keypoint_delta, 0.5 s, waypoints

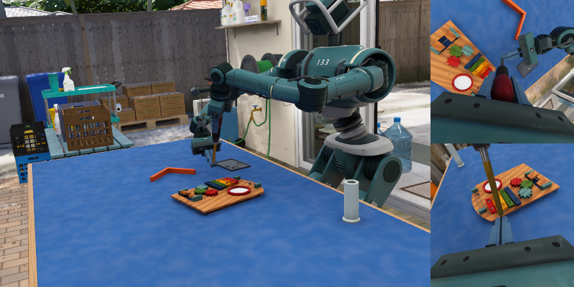R -40 450 1570, 26 56 -78, -95 0 -31, 2. L -15 293 1489, -14 90 41, 32 -36 88, 34. Base. Camera 520, -2 23 97, 100 7 0

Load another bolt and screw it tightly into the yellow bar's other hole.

R500500499496500499505500502 L502501500491513470513489529 B500500500
